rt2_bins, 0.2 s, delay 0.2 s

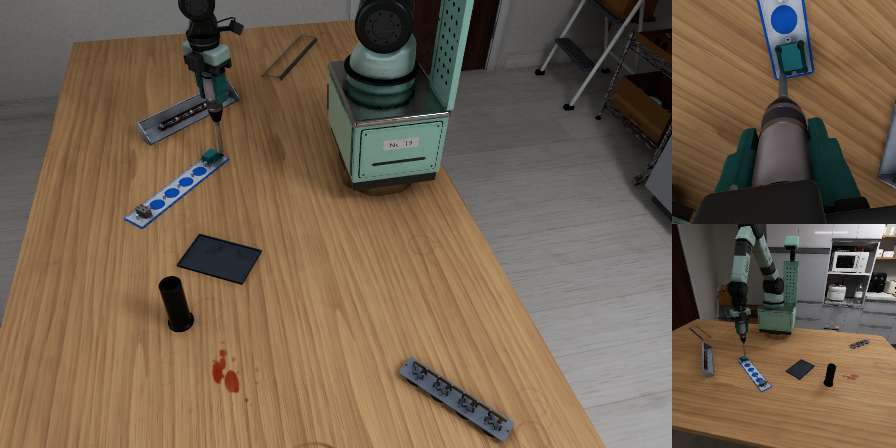R 369 -121 187, -1 -1 -100, 71 -71 0, 36. Camera 345 1025 859, -17 -70 -70, -98 22 2

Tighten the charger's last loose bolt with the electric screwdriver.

0 128 128 128 128 128 128 186
